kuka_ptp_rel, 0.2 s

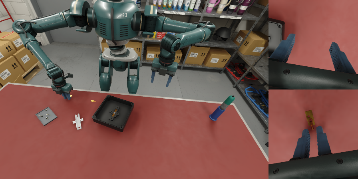R joints 79 60 -116 108 -108 59 -119, 381 -294 20, 0 0 -100, 12 99 0, 15. L joints 97 65 -92 114 -85 93 -147, 409 290 257, 0 0 -100, 26 96 0, 70. Torso joints 414. Base. Camera 899 171 677, -70 -2 -71, -8 100 5

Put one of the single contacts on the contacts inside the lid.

R: PTP_REL {A1 -0.68, A2 -0.44, A3 -0.09, A4 -0.63, A5 -0.39, A6 -0.61, A7 0.14}
